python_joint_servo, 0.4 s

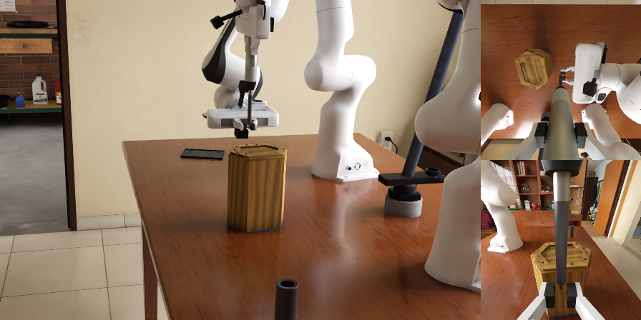R joints -73 17 81 153 88 67 24, 424 -116 230, 0 100 -10, 100 0 0, 13. L joints -59 -18 101 96 18 80 40, 425 -105 438, 1 0 -100, 0 -100 0, 31. Camera 859 1435 626, -25 -92 -29, -97 25 3
right.servo_j([-1.275, 0.290, 1.418, 2.667, 1.540, 1.169, 0.420])
right.gripper.move(0.013)
left.servo_j([-1.034, -0.318, 1.767, 1.675, 0.309, 1.404, 0.693])
left.gripper.move(0.031)

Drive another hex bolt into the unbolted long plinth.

right.servo_j([-1.369, 0.251, 1.434, 2.677, 1.479, 1.229, 0.442])
right.gripper.move(0.010)
left.servo_j([-1.006, -0.300, 1.742, 1.694, 0.292, 1.395, 0.695])
left.gripper.move(0.022)
